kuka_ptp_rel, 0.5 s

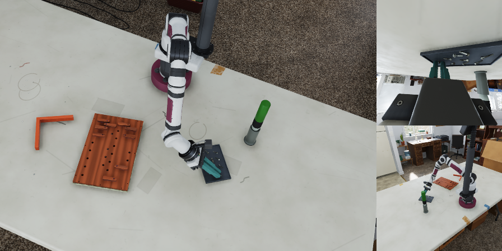R joints -22 58 96 62 56 20, 356 330 18, -14 72 -68, -98 -19 0, 6. Camera 1062 356 1255, -56 -13 -82, -37 92 11

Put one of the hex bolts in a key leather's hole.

PTP_REL {A1 1.57, A2 -9.24, A3 0.57, A4 -16.58, A5 -7.42, A6 15.23}
GRIP(0.0)
